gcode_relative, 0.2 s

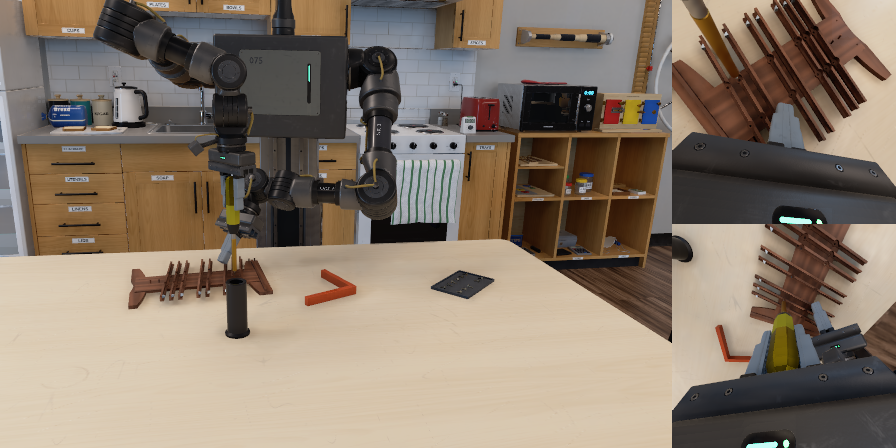R 438 -72 199, -1 0 -100, -63 -78 0, 29. L 368 -113 42, 55 -33 -77, -51 -86 0, 0. Base. Camera 1677 187 503, -96 -2 -27, -3 100 2

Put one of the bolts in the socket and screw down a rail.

T1 G91 G1 X0.5 Y-0.6 Z-4.2 A0.0 B0.0 C0.0 S0.0
T2 G91 G1 X0.0 Y0.0 Z0.0 A0.0 B0.0 C0.0 S0.3
